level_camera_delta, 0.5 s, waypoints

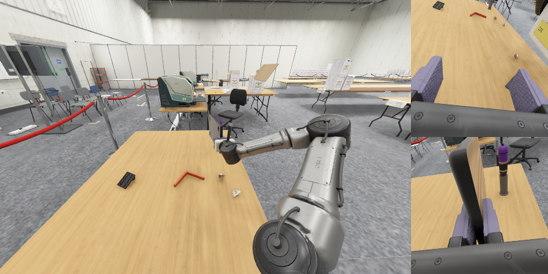R 80 351 658, -16 12 98, 99 1 16, 13. L -268 389 -372, 16 9 98, 99 -7 -15, 94. Base. Head -81 27. Camera 1370, 0 46 89, 100 0 0

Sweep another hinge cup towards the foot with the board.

R540494502503510501487 L500499501500500500500 B500500500 E501500
